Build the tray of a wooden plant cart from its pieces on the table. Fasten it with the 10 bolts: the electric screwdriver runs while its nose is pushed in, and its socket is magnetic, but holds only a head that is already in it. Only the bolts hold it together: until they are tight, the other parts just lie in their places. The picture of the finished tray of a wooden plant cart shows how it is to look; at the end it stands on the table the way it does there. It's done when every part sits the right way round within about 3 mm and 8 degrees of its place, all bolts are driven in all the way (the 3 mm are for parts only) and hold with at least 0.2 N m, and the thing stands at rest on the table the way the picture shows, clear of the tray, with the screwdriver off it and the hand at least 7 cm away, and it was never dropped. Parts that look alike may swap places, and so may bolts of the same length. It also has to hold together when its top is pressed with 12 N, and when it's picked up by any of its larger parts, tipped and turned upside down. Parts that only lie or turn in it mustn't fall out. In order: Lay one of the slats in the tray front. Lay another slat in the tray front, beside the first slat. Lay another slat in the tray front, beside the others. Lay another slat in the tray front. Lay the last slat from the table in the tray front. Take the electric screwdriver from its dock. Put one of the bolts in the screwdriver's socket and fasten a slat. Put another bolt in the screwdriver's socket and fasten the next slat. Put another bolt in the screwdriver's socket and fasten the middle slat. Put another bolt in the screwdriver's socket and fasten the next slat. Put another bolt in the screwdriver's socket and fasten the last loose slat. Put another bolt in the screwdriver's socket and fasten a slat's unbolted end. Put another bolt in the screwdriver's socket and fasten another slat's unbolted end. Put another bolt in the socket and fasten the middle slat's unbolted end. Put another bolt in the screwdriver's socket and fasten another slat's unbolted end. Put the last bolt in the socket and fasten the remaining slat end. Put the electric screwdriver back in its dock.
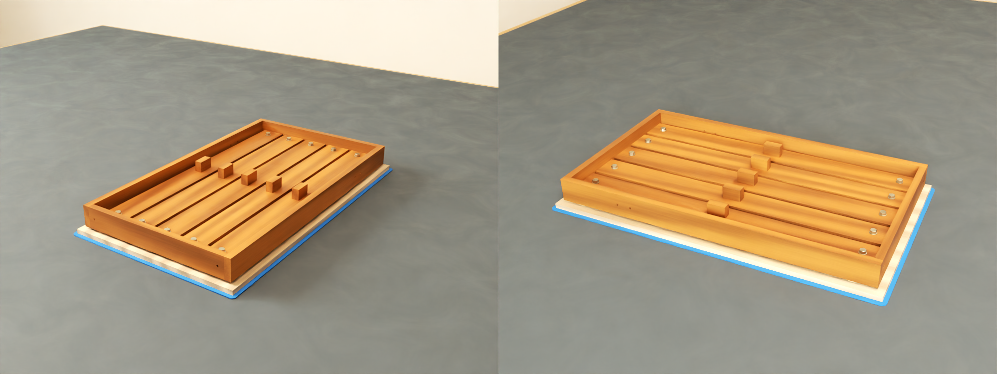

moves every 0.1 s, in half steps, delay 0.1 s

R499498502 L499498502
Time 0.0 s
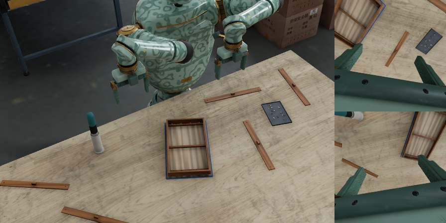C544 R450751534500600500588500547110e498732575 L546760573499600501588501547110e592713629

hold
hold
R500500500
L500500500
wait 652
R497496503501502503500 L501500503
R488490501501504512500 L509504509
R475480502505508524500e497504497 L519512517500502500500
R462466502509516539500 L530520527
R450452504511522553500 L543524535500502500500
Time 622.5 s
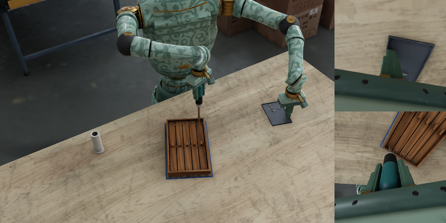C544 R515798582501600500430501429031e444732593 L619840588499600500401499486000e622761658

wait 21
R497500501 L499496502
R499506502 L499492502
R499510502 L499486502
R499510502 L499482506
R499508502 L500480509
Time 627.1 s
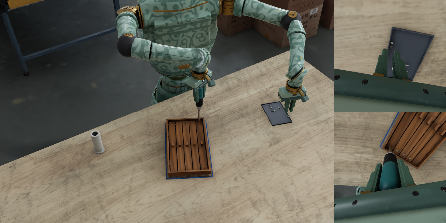C544 R515800582500600500430500429031e444734593 L619834592499600500401499486012e625758662

R497506501
hold
hold
hold
R500506500
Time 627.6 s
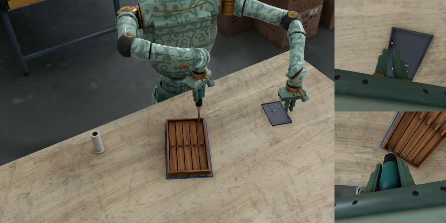C544 R515800582501600500430501429031e444734593 L619834592499600500401499486012e625758662

hold
hold
R499508502
hold
hold
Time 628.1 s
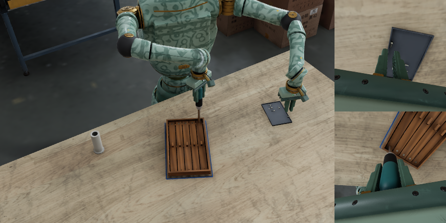C544 R515801582501600500430500429031e444734593 L619834592499600500401499486012e625758662

hold
hold
R498506499
hold
R500508500
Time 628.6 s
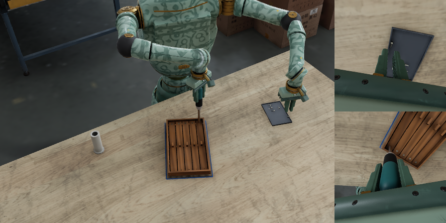C544 R515801582501600500430501429031e444734593 L619834592499600500401499486012e625758662

hold
hold
hold
hold
hold
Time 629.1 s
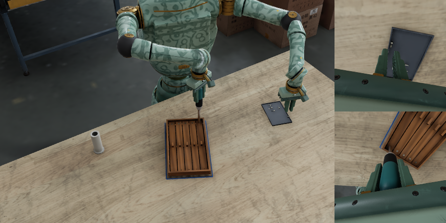C544 R515801582500600500430500429031e444734593 L619834592499600500401499486012e625758662

hold
hold
hold
hold
hold
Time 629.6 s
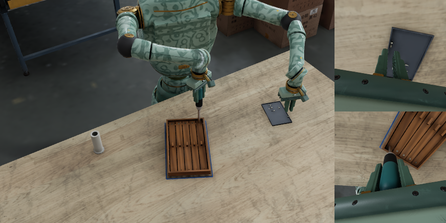C544 R515801582500600500430500429031e444734593 L619834592499600500401499486012e625758662

hold
hold
hold
hold
hold
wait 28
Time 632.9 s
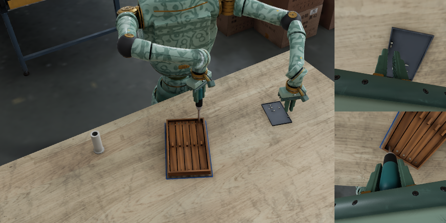C544 R515801582500600500430500429031e444734593 L619834592499600500401499486012e625758662

hold
hold
hold
hold
hold
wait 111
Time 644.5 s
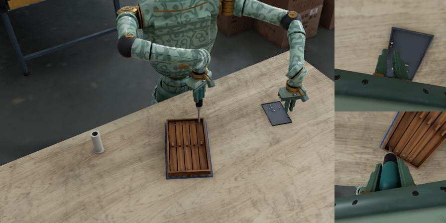C544 R515801582500600500430501429031e444734593 L619834592499600500401499486012e625758662

hold
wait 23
L500500500500496500500
R500502500 L498500499500488500500
R500496500 L498500499500476500500
R500488500 L496500498499460502500
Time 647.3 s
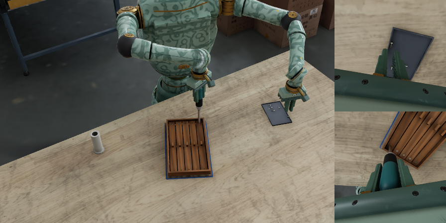C544 R515801582500600500430501429031e444734593 L619834592499600500402499479012e625758662

R502476501 L495500498499444502500
R504452502 L495498498500430500500e496488489
R510438502 L495498498500418500500
R517428501 L495500496500414500500
R527424499 L495502496500414500507
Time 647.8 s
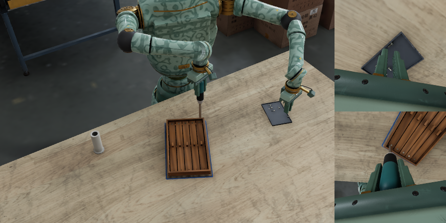C544 R517790582501600500430501429031e445729594 L618834591499600499434499425012e624756661

R538418498 L495502498500414500500
R547418497 L495500498500418500500e496488489
R554418498 L495500498500428500500
R555422500 L496502498500444500500
R548432500 L498500499500460500500
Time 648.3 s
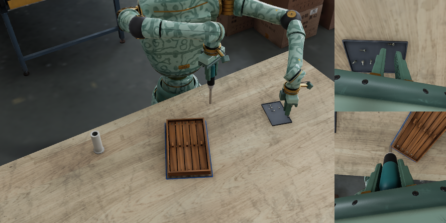C544 R529768580500600501430501429031e458718600 L616835590499600500504500400019e623754658

R538446499 L498500499500474500500
R524462500
R515476500
R506486501 L499498502
L499498502500500500500
